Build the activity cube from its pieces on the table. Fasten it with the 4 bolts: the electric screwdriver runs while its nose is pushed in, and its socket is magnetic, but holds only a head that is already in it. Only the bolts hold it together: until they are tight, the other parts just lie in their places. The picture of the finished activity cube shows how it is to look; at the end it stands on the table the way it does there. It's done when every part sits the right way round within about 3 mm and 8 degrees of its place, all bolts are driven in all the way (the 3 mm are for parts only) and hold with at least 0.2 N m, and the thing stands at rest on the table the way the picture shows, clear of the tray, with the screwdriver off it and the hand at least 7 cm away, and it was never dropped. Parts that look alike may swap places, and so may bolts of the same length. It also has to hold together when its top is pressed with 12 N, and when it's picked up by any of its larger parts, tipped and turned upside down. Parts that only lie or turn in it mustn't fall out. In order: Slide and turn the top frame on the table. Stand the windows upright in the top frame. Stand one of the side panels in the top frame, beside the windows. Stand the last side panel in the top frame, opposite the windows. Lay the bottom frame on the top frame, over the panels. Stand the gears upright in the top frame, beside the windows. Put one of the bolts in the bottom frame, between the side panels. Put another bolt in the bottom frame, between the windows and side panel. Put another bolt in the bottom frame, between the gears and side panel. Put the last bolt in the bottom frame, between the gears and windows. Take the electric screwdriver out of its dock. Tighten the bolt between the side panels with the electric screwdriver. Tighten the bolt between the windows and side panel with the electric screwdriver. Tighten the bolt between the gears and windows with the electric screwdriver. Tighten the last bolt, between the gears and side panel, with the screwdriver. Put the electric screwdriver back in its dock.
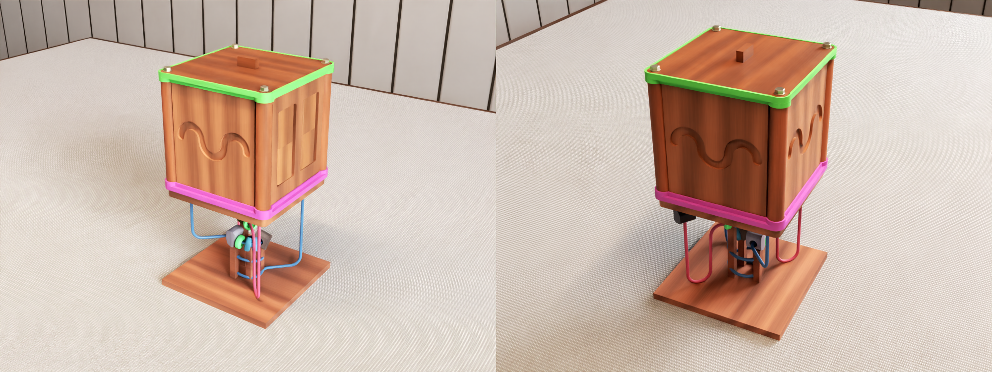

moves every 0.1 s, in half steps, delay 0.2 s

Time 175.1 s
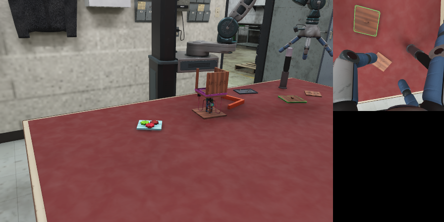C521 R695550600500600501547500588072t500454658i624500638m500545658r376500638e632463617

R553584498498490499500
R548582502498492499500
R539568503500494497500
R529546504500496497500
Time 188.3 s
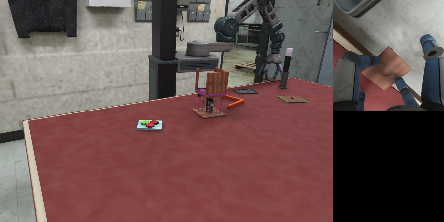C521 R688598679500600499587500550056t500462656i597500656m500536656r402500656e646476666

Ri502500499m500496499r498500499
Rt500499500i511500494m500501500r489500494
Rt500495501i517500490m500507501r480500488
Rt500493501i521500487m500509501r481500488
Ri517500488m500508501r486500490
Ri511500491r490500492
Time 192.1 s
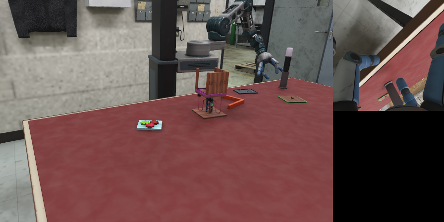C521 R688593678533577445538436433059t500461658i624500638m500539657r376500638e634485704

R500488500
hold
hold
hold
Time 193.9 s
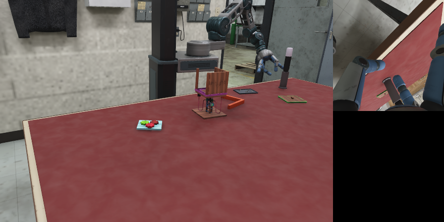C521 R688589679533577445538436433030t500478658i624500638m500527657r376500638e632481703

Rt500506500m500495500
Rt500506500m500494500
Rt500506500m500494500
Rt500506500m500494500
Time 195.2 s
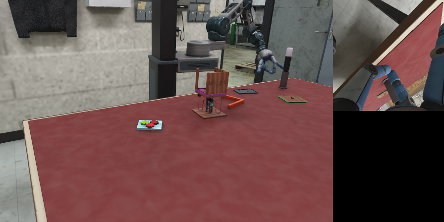C521 R688589679533577445538436433000t500494658i624500638m500510658r376500638e632481703

Rt500508495i493500505m500488493r504500503
Rt500513492i493500505m500481488r506500505
Rt500514491i493500505m500479486r507500505
Ri493500505m500479487r507500505
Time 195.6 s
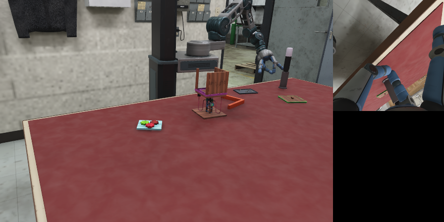C521 R688589679533577445538436433000t500495657i616500645m500509657r383500644e632481703

Ri493500505r506500504
Rt500513492i493500504r507500504
Ri493500504r506500504
Ri494500503r506500503
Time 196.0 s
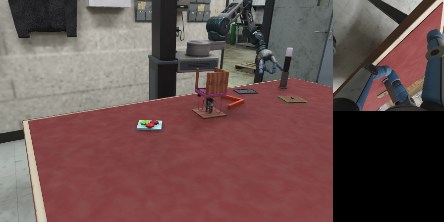C521 R688589679533577445538436433000t500496657i608500650m500509657r390500649e632481703

Ri494500503r504500502
Ri495500502
Rr504500502
Ri498500501
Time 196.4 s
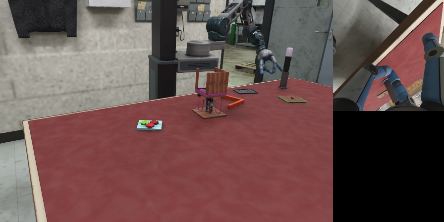C521 R688589679533577445538436433000t500496657i601500654m500509657r398500654e632481703

Rr503500501
Rr502500501
hold
Rr501500500
Rr501500500
hold
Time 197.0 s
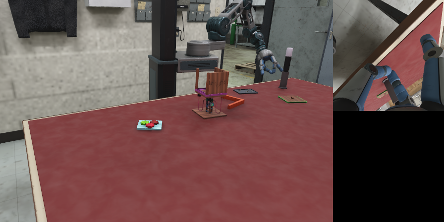C521 R688589679533577445538436433000t500496657i597500656m500509657r403500656e632481703

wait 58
Rt500516489i501500500m500474482r499500500
R499498502500498503500t500524482i502500499m500464471r498500499
R497496505503496507500t500522483m500465472
R491492509506492512500t500497498i508500496m500490492r492500496
R488488514508490516500t500457508i515500491m500539506r485500491
R486486517510488517500t500426503i519500488m500570503r480500488
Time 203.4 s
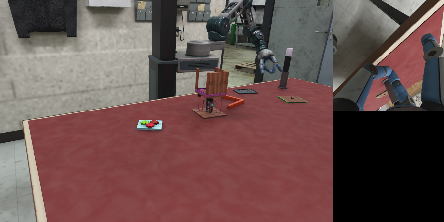C521 R688588679532578446540437434000t500496656i599500655m500509657r402500655e632480702

R483486525512486518500i516500488m500566503
R479488527512484518500t500463495i512500490m500546495r488500491
R476488530512484518500t500485496r493500494
R477488533513484516500
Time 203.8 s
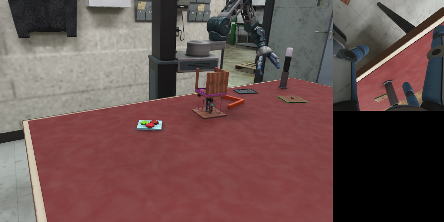C521 R685586683527585454553448434113t500431662i617500644m500563662r383500644e629474698

R477488533513486516500
R475488532511486515500
R474490533511486515500
R474490533512486514500
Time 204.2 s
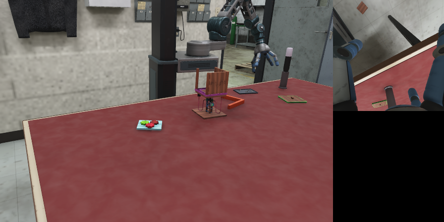C521 R679583691520592466568462437149t500416658i624500638m500584658r376500638e626469694

R475490532512486514500
R475492532514486512500
R474494533514486512500
R476492534514486512500
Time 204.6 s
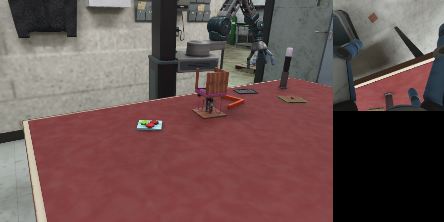C521 R673581699514596476578475443150t500416658i624500638m500584658r376500638e623466692

R476492534514484512500
R474492533514484512500
R475494532514484512500
R476494530516484512500
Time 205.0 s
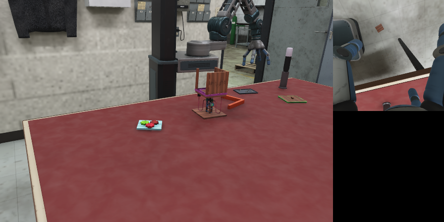C521 R668580707508599487586487450150t500416658i624500638m500584658r376500638e621463689

R476494530516482512500
R479496527516482512500
R482498526518482510500
R486498520516484509500
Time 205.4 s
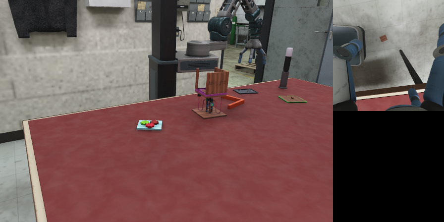C521 R663579713502600497591497459150t500416658i624500638m500584658r376500638e620462686

R490496515514486508500
R493498510513490506500
R497500505509494504500
R499500502
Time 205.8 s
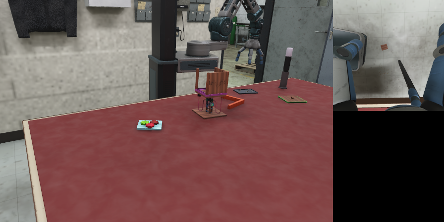C521 R659578718495599509596508472150t500416658i624500638m500584658r376500638e622462684

hold
hold
hold
Re493500510
hold
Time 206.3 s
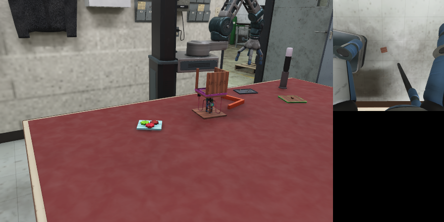C521 R659578719493599512596510474150t500416658i624500638m500584658r376500638e623462682

hold
hold
hold
hold
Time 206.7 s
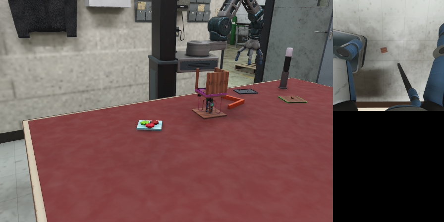C521 R659578719493599512596510474150t500416658i624500638m500584658r376500638e622462684

hold
hold
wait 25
R501500498 B498500497
R504500491 B495500488
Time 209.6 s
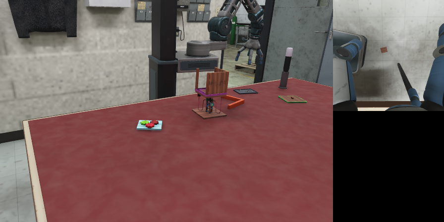C521 R659578719493599512596510474150t500416658i624500638m500584658r376500638e622462684

R512500479500504500500 B490500477
R521500466500508500500 B485500466
R522498459500510500500 B480501457
R520498458500510500500 B476501448
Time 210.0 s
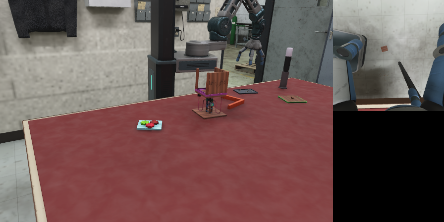C521 R660578714494599512595510472150t500416658i624500638m500584658r376500638e621462679

R518498461500508500500 B472501442
R513500468500506500500 B469502436
R509500470500506500500 B467502430
R506500470500506500500 B466502427
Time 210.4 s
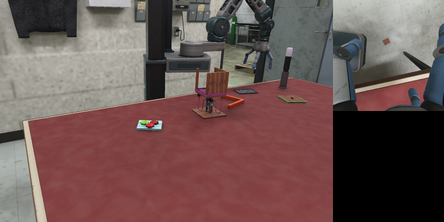C521 R664578681496599513586510450150t500416658i624500638m500584658r376500638e618462659

R503500478500504500500 B464503424
R502500484500504500500 B463503422
R500498490 B464503424
R500500500 B465503427
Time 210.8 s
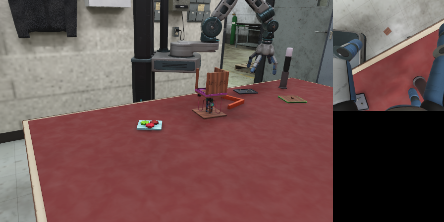C521 R655578643500599514569510429150t500416658i624500638m500584658r376500638e606462634

R501500506 B466503430
R501500513498498499500 B468502435
R503500520498496499500 B471502441
R506500526500494500500 B475502447
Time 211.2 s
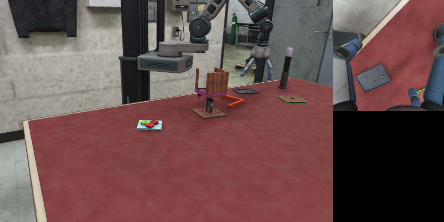C521 R637578613503599514550510414150t500416658i624500638m500584658r376500638e587462616

R508500527500494500500 B479501455
R511500532500494500500 B483501466
R513500541500492500500 B487501474
R514500539500492500500 B492501483
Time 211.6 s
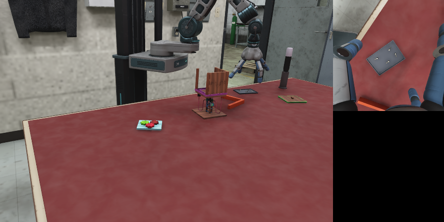C521 R622578599505599513538510408150t500416658i624500638m500584658r376500638e572462609

R514500539500492500500
R514500542500490500500 B500501503
R513500544500490500500 B500501512
R512500542500492500500 B500501522
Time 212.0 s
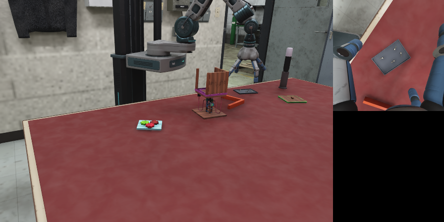C521 R619578602506599513538510408150t500416658i624500638m500584658r376500638e569462611

R511500544500492500500 B501501531
R510500541500492500500 B501501539
R507500539500492500500 B500501546
R502500536500492500500 B499501553
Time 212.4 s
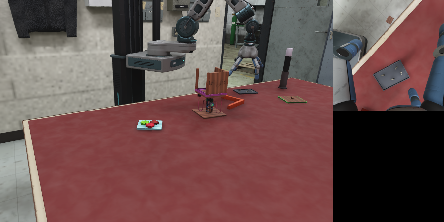C521 R624578620504599513550510414150t500416658i624500638m500584658r376500638e573462621

R500500534500492500500 B500501560
R500500532500494500500 B500501566
R499500529500494500500 B500501570
R496498524 B499501573
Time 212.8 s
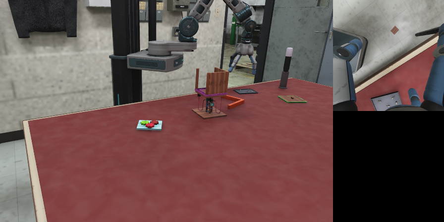C521 R626578651501599514568510427150t500416658i624500638m500584658r376500638e576462640

R495500521500496500500 B499501576
R496500517500496500500 B499501579
R496500512 B500501580
R497500508500498500500 B500501579
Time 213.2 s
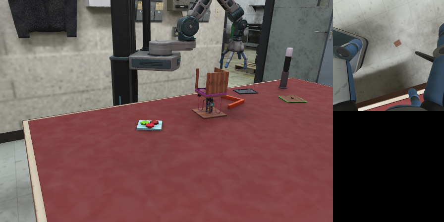C521 R620578688497599513584510447150t500416658i624500638m500584658r376500638e574462664

R499500502 B499501578
R501500496 B499501575
R503498492500502500500 B499501572
R507500490500504500500 B499501568
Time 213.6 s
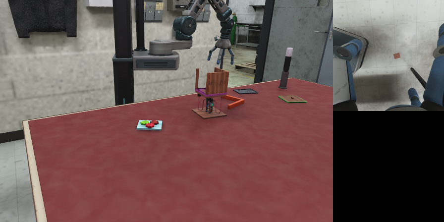C521 R605578722494599512595510471150t500416658i624500638m500584658r376500638e567462687

R512500486 B499501563
R514500483500504500500 B499501556
R518500481500506500500 B499501549
R521500478502506501500 B499501542
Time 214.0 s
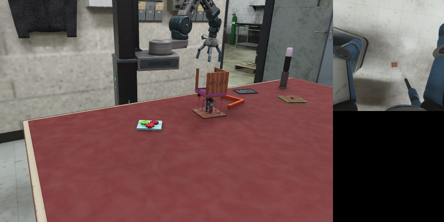C521 R588578744491599510599510490150t500416658i624500638m500584658r376500638e557462702

R523500477502506501500 B499501534
R526500477500508500500 B499501525
R529500476500508500500 B499501517
R528498474500508500500 B500501508
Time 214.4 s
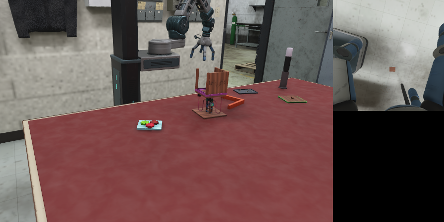C521 R578578753490599510599510499150t500416658i624500638m500584658r376500638e552462709

R528498474500508500500 B505501502
R526500477500506500500 B517501499
R519502487500504500500 B532501495
R520504489500504500500 B544500489
